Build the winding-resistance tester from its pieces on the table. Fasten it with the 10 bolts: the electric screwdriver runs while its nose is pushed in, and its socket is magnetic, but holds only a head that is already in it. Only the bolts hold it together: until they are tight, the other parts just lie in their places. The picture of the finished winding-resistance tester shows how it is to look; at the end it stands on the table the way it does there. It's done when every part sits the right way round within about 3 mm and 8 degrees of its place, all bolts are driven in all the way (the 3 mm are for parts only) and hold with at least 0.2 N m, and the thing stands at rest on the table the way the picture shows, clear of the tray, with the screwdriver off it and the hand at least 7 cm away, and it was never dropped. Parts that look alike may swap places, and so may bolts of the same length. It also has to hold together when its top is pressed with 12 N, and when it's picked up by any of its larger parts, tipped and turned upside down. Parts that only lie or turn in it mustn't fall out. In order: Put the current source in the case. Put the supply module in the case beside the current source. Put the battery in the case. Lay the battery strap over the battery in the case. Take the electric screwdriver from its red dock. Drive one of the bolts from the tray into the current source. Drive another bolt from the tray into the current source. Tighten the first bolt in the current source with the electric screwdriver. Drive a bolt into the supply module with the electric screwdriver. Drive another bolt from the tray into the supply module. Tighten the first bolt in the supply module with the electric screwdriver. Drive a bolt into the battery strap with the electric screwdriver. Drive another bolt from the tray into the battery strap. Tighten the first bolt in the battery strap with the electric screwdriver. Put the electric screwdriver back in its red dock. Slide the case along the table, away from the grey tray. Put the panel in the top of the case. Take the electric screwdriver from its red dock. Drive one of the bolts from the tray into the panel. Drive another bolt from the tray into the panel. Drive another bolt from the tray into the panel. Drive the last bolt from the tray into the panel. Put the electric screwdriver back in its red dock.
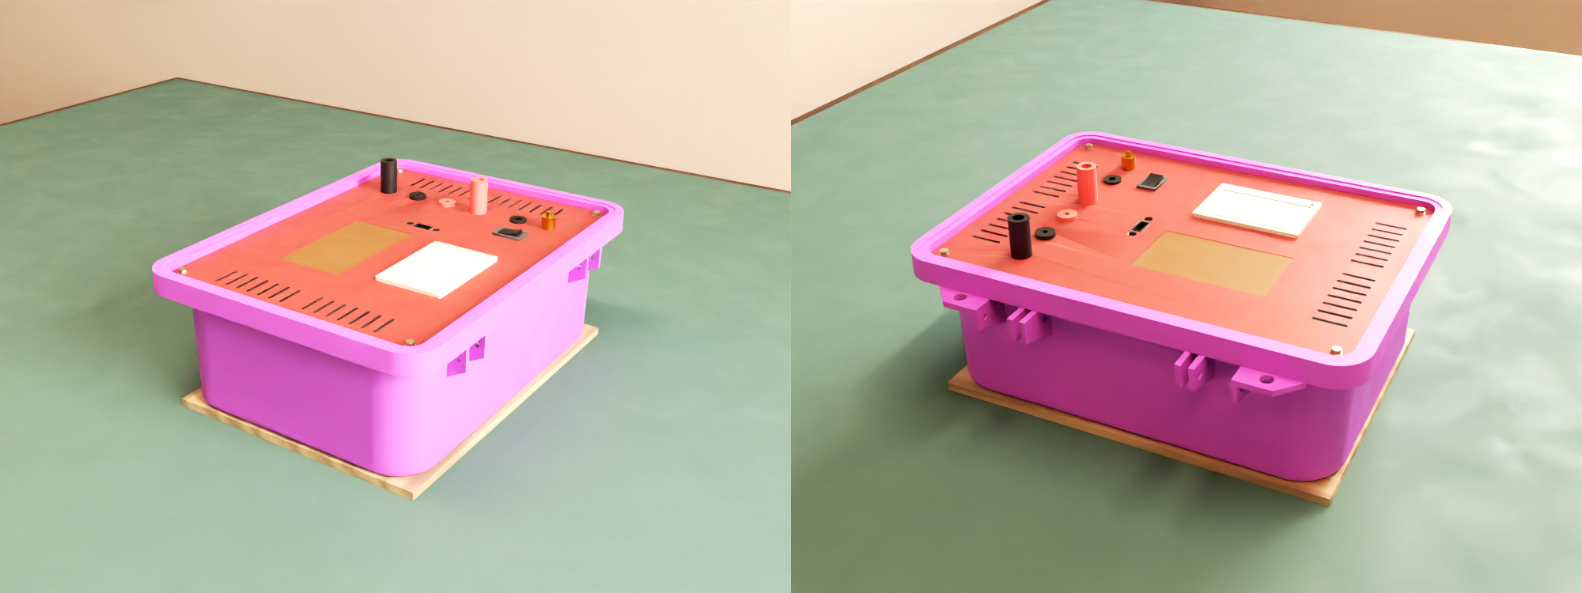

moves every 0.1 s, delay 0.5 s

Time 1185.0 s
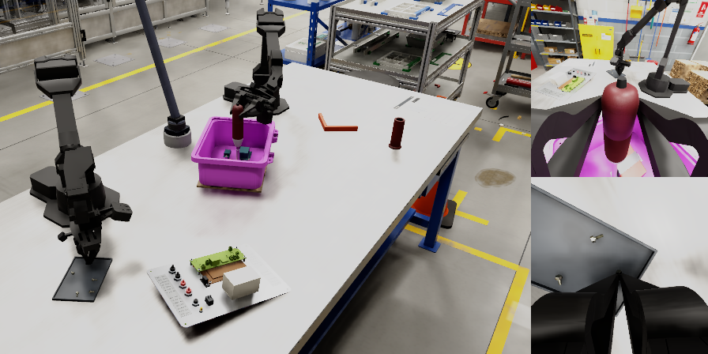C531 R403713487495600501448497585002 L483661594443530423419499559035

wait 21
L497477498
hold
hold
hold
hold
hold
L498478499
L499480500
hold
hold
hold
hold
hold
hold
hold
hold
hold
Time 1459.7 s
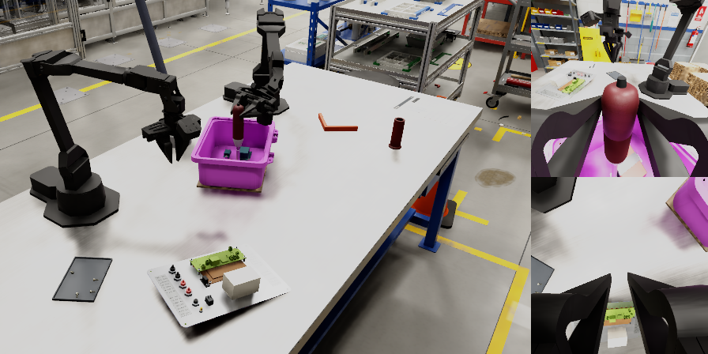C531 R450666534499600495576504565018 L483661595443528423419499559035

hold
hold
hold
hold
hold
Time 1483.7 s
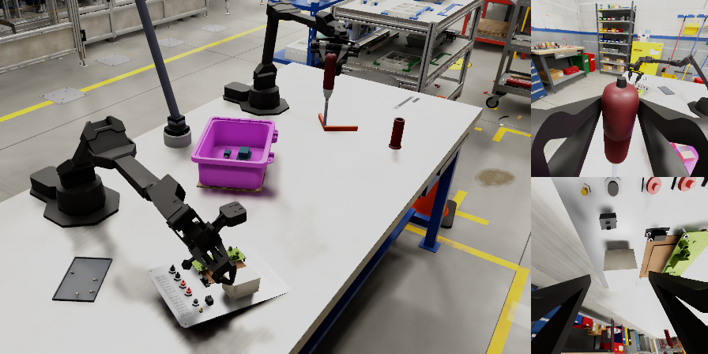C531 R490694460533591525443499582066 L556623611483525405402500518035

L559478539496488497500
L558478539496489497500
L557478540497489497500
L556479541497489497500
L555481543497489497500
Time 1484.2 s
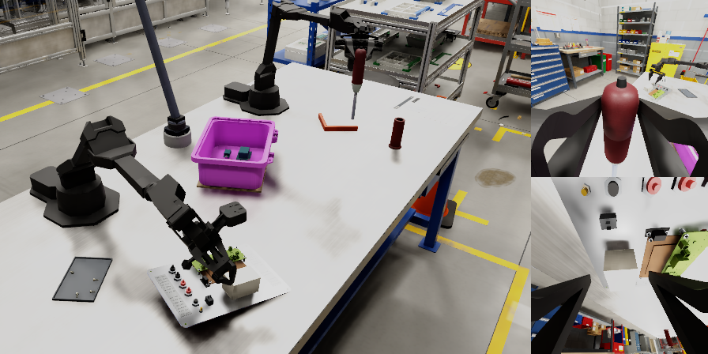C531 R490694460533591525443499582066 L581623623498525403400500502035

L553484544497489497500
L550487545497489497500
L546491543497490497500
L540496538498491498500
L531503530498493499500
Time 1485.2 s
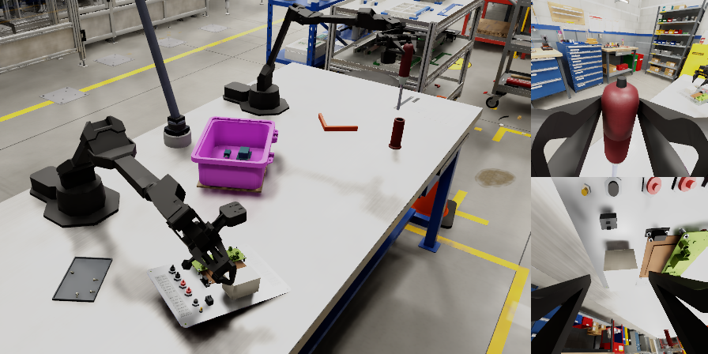C531 R490694460533591525443499582066 L625627652525526407404500474035

hold
hold
hold
hold
hold
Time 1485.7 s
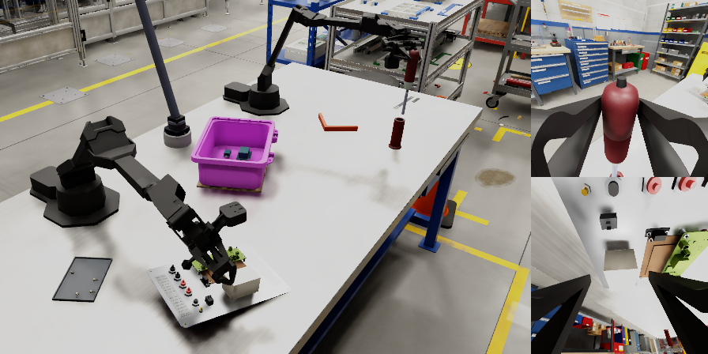C531 R490694460533591525443499582066 L631633657529527408405499470035

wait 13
L498484501
hold
hold
hold
hold
hold
hold
L497481501497500497500
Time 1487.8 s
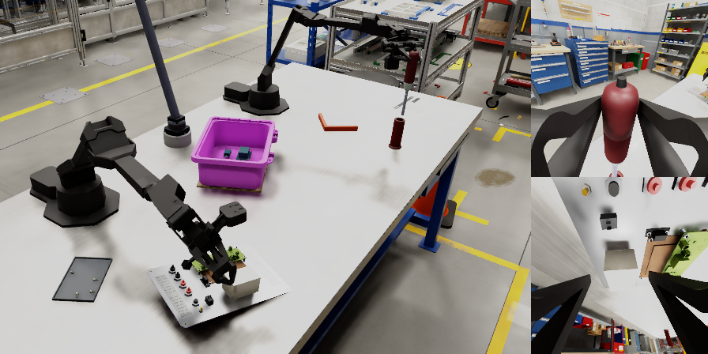C531 R490694460533591525443499582066 L631634657529528408405499470035

L493477501497500496500
L491478501497501495500
L489484500
L489495500497501496500
L492510500497501498500
L493519500498500499500
L494523500
L495525500498500499500
L496524499
L497520498
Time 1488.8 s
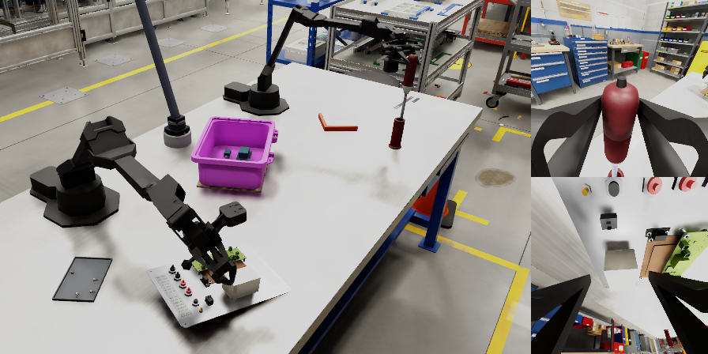C531 R490694460533591525443499582066 L630638657528528408404499471035

L498514498
L498507497
L498500497
L498494497
L499490496497501498500
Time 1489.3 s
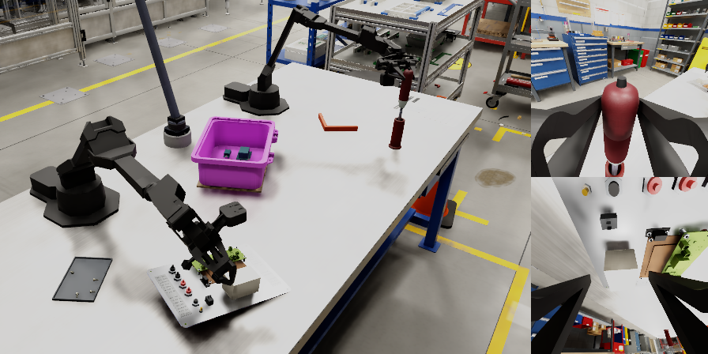C531 R490694460533591525443499582066 L629652658527529408404499472035

hold
hold
hold
hold
hold
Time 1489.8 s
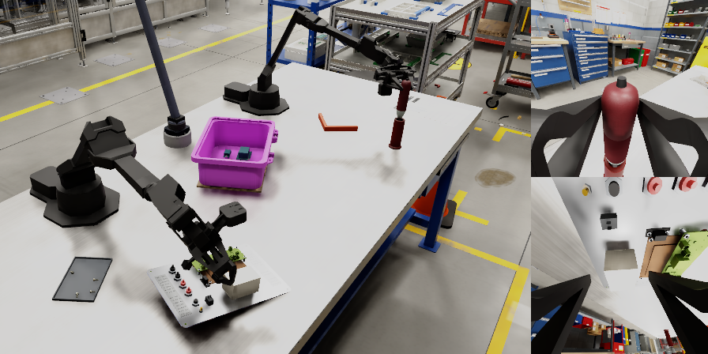C531 R490694460533591525443499582066 L628660658527529408404498472035

hold
hold
L502479496
L505476494
L505475494
hold
L502476495
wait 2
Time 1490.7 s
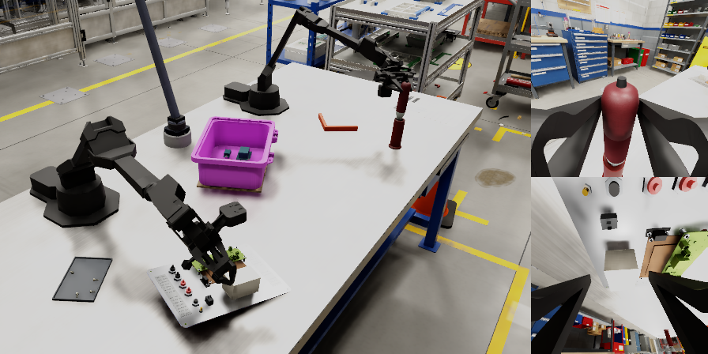C531 R490694460533591525443499582066 L628662658526530408404497472035

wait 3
L500480496
L499485497
L499490498
L498495499
L498499500
L498497500
hold
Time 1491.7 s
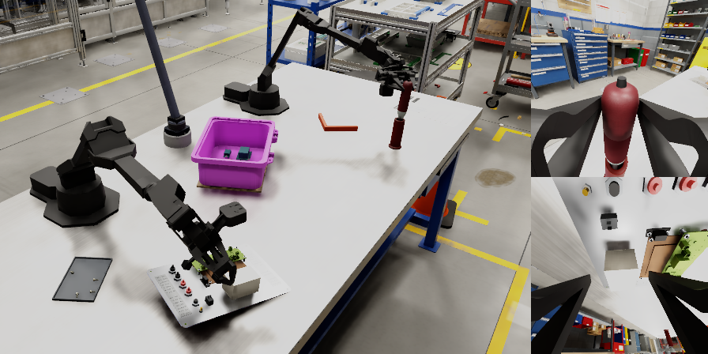C531 R490694460533591525443499582066 L629661657526530408404497472035

hold
L501488500
hold
hold
hold
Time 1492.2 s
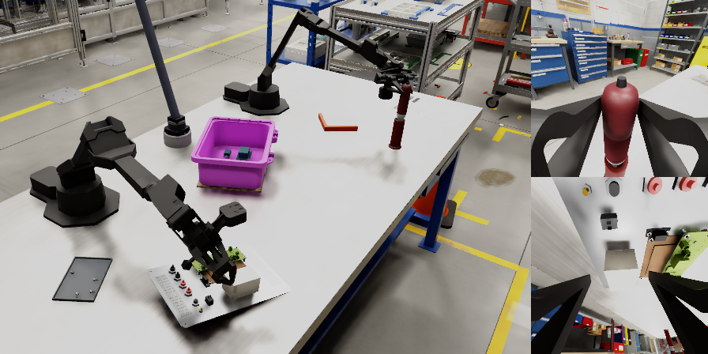C531 R490694460533591525443499582066 L629664657526529408404498473035

hold
L501486500498499498514
L502483500498499498509
L502482500
L501481500
L501481500498500497516
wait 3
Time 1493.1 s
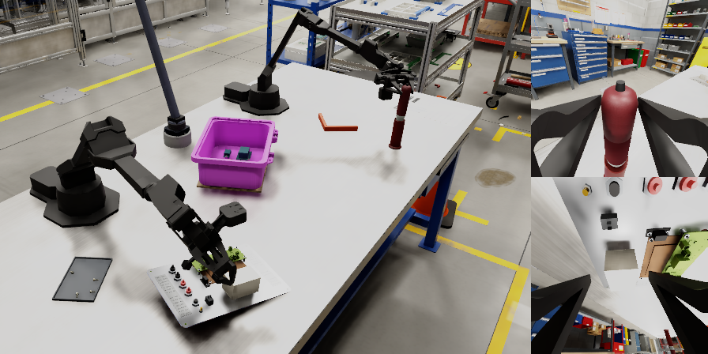C531 R490694460533591525443499582066 L629664657526529408404498472044

hold
hold
hold
hold
hold
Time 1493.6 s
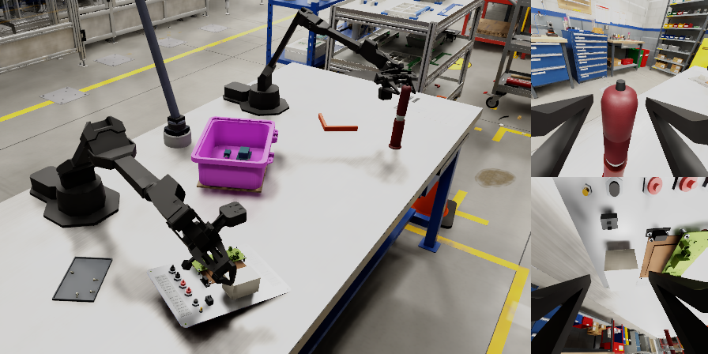C531 R490694460533591525443499582066 L629664657526529408404497472060

hold
L502481500
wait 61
L501482501
L499481505499500497500
L496479511
L493478522
L490474531
L488469535499500495500
L486462532499502493480
L482448519500504488500
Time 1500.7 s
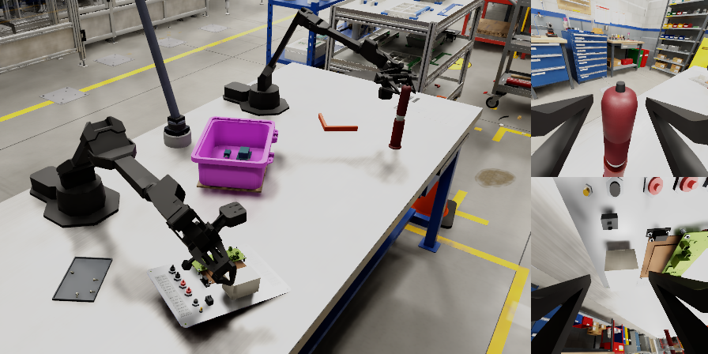C531 R490694459533591525443499582066 L629664657525529408404497473060

L478435505500507484500
L472426494500509481500
L468423488501510480500
L462424483502513480500
L455429480504515480500
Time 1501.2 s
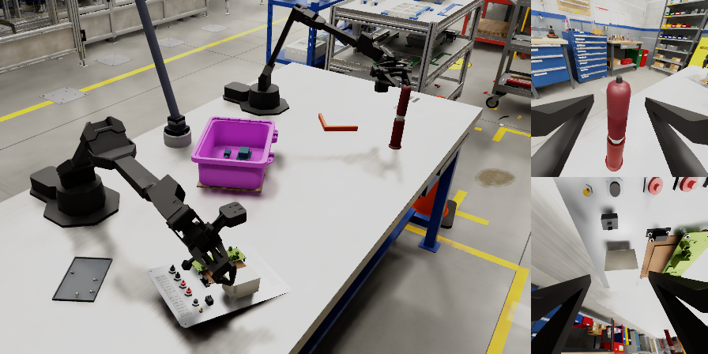C531 R490694459533591525443499582066 L626659668525529408404498474054

L447438478506517481500
L441446477508518482500
L436452476510519483500
L434457476511520484500
L432465479512520485500
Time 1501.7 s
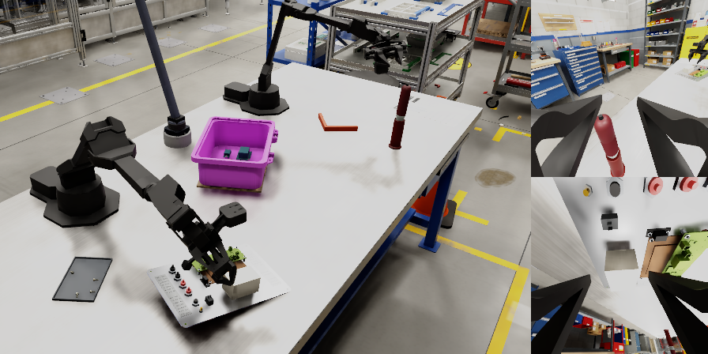C531 R490694459533591525443499582066 L616640666519527406402517486040

L432475482513520486500
L430487487515520488500
L429497490517520490500
L428501492518520490500
L428504494518521490500
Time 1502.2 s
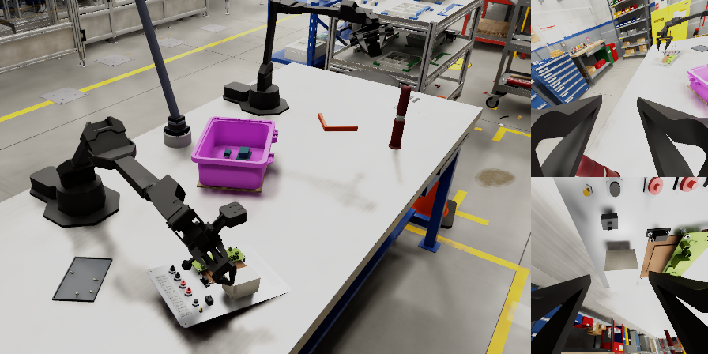C531 R490694459533591525443499582066 L594627658501538408407534513040

L428506496519522490500
L428507499519522489500
L428508503519522487500
L428507506519523485500
L429508509519523483500
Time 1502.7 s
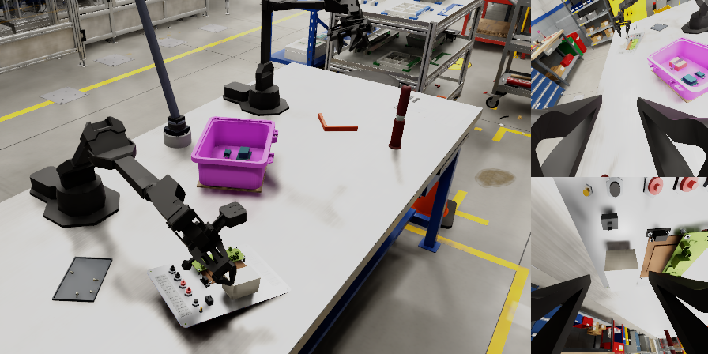C531 R490694459533591525443499582066 L569628654483559421419538545040

L431510510519523482500
L436516507518523481500
L443523503517523481500
L450531498515521481500
L456538494513519482500
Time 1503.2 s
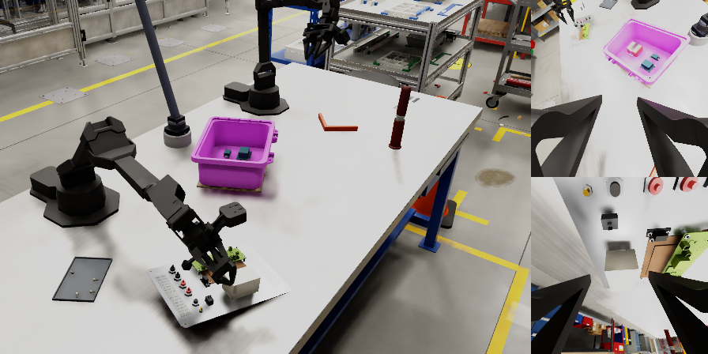C531 R490694459533591525443499582066 L542634654474581447444532576040

L461546489512517483500
L465551486510516484500
L470554483509514486500
L475554481507512489500
L480553482506509491500
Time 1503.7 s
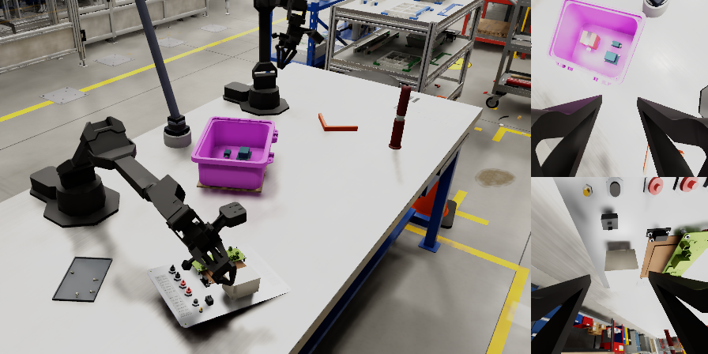C531 R490694459533591525443499582066 L518644656485596476478521595040

L484549483505507493500
L487540486504506495500
L490528490502504496500
L494516494
hold
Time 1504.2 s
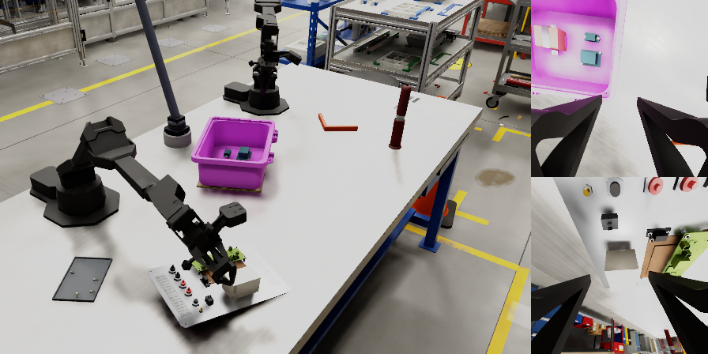C531 R490694459533591525443499582066 L506665650500600491501509600040

hold
L499498499499501500500
hold
hold
hold
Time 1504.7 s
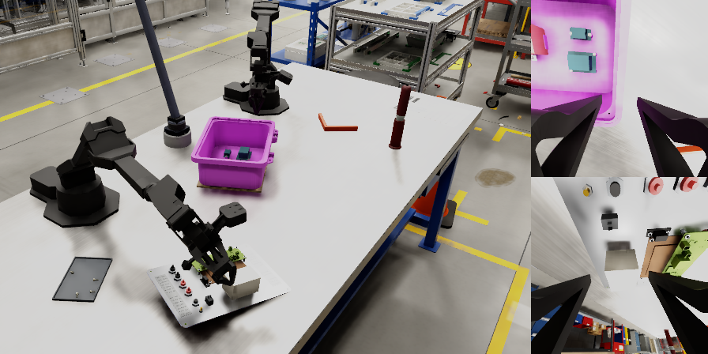C531 R490694459533591525443499582066 L501679646506600495507504600040

hold
L499497499
hold
hold
hold
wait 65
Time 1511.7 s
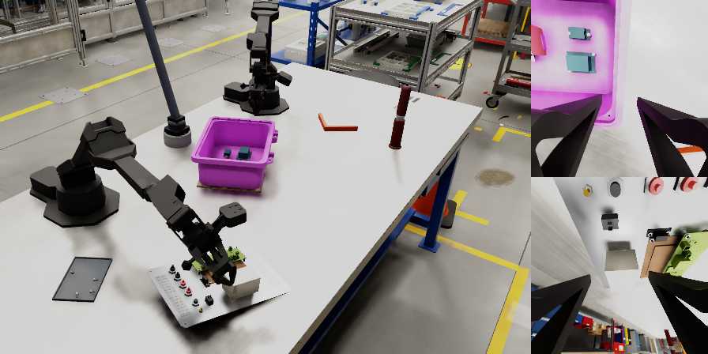C531 R490694459533591525443499582066 L501680646506600496507504600040

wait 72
L499498498499500500500
L499501498
L500507498
L500512498499501501500
L500517498
L500518498
L501516498
L501512498
L502507499
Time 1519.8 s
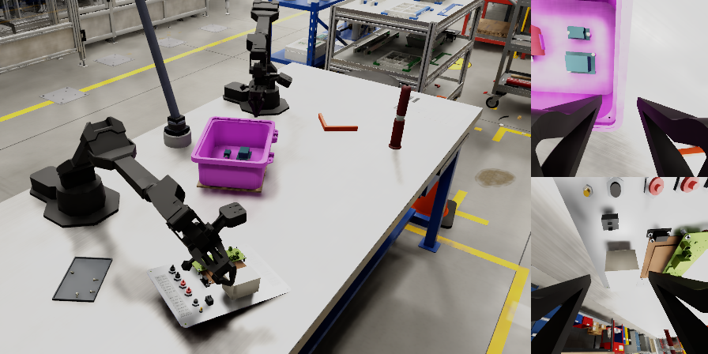C531 R490694459533591525443499582066 L501681646506600496508504600040

hold
L502500499
hold
hold
hold
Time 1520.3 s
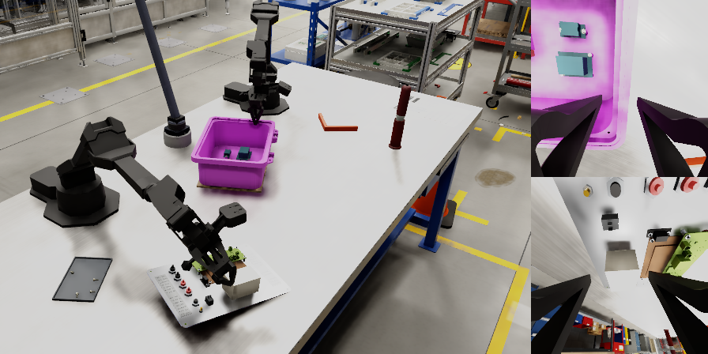C531 R490694459533591525443499582066 L501688645505600496509504600040

hold
hold
L502497499500500501460
hold
L502497499
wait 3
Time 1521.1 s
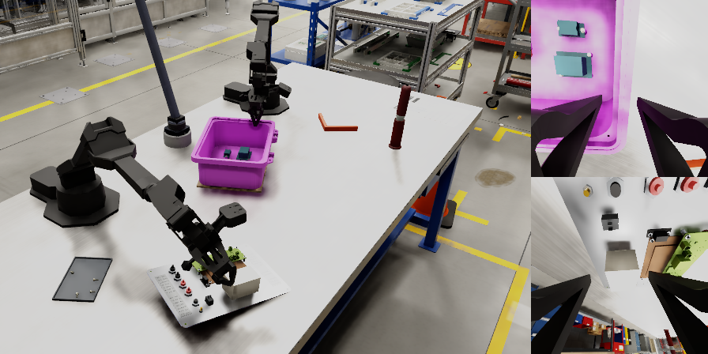C531 R490694459533591525443499582066 L501689645505600496509504600040

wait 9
L502493498498500500500
L503490500497500500500
L504489502
L506489505
L508489510
L510489514
L512489517
L512489519498500499500
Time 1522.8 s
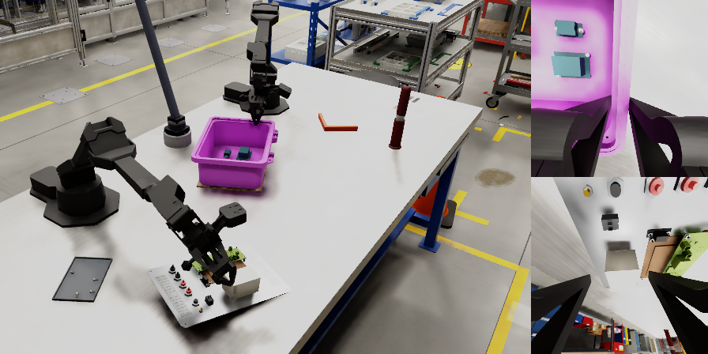C531 R490694459533591525443499582066 L501690646505600497509503600018

L513490520
L514490521
L515491521
L515491521498500499500
L514491521
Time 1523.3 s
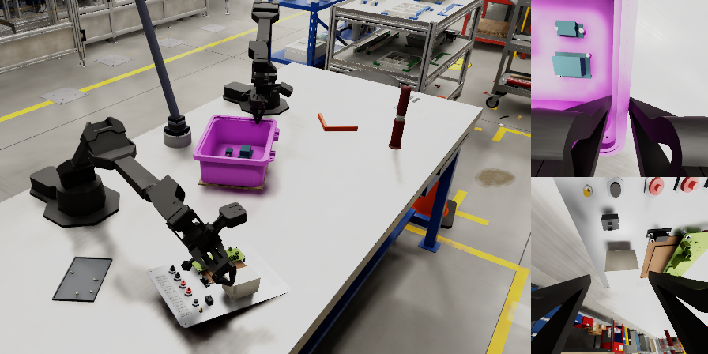C531 R490694459533591525443499582066 L503690650504600497509503600018

L514491521
L514492521
L515492521
L515492520498500499500
L514493519
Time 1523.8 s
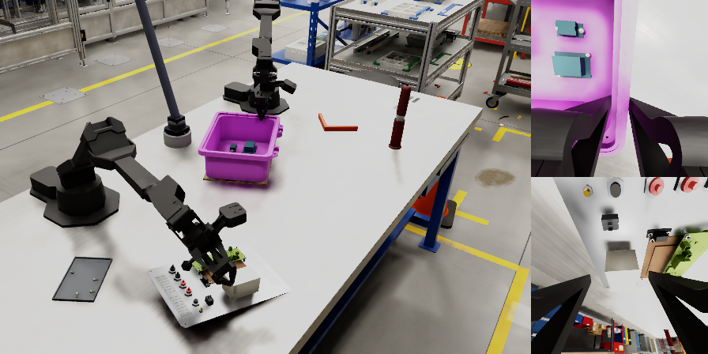C531 R490694459533591525443499582066 L506690657505600497510503599018

L513493517
L511493515
L510494512
L508494509
L507494506
